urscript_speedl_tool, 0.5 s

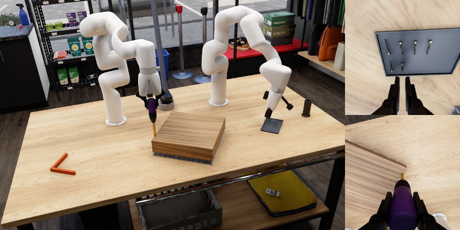R -138 666 1311, 1 100 -10, -100 0 -7, 36. L 485 888 1550, -18 98 10, -48 0 -88, 10. Camera 946, -3 49 87, 100 6 0

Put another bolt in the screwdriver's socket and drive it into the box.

speedl(in_tool([-0.004, 0.002, 0.008, 0.00, 0.00, 0.00]), a=5) # right
rq_move(255) # right
speedl(in_tool([0.000, 0.000, 0.000, 0.00, 0.00, 0.00]), a=5) # left
rq_move(227) # left
